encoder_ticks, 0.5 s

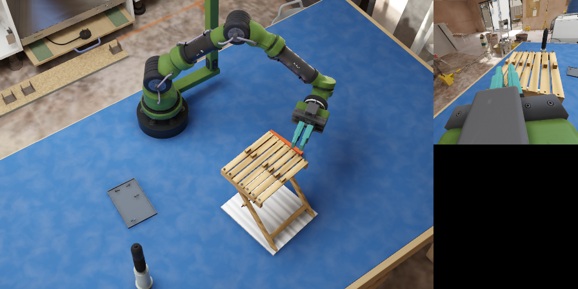R joints -55 44 -12 84 -112 117 86, 455 173 243, 52 -85 -4, -85 -52 5, 12. Camera 1139 -574 1605, -48 33 -81, 57 82 0
1427,2552,1909,3007,776,3376,3026,12

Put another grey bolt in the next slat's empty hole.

1557,2368,1923,3047,982,3366,2853,12
